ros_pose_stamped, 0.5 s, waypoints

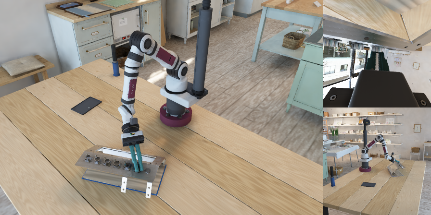R 442 196 128, 48 78 -41, -86 51 -3, 6. Camera 838 678 850, -59 -55 -59, -68 73 0
pose: {position: {x: 0.4423, y: 0.1962, z: 0.1276}, orientation: {x: -0.420, y: 0.727, z: 0.258, w: 0.477}}
gripper: {position: 0.0062}

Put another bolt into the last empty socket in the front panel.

pose: {position: {x: 0.4424, y: 0.1962, z: 0.1277}, orientation: {x: -0.420, y: 0.727, z: 0.259, w: 0.477}}
gripper: {position: 0.0083}
